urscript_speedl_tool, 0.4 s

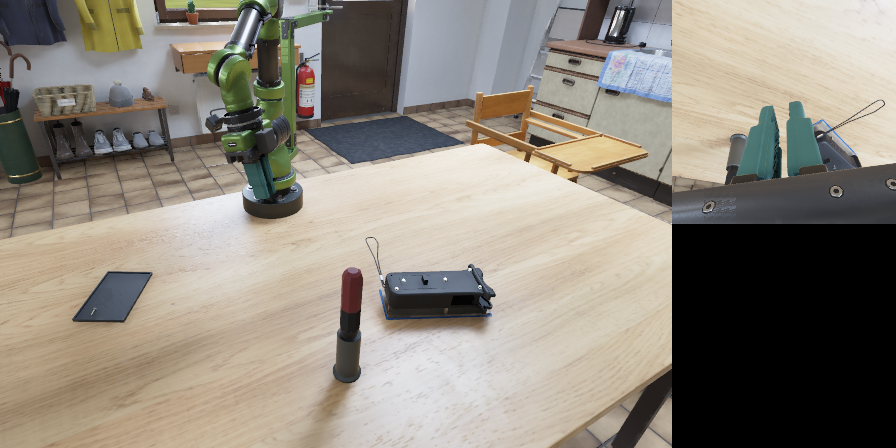R -126 366 726, 22 97 -7, 41 -3 91, 12. Camera 584, 2 52 86, 100 -3 0

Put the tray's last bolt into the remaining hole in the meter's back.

speedl(in_tool([0.135, 0.000, -0.085, 0.11, 0.38, 0.76]), a=5)
rq_move(223)
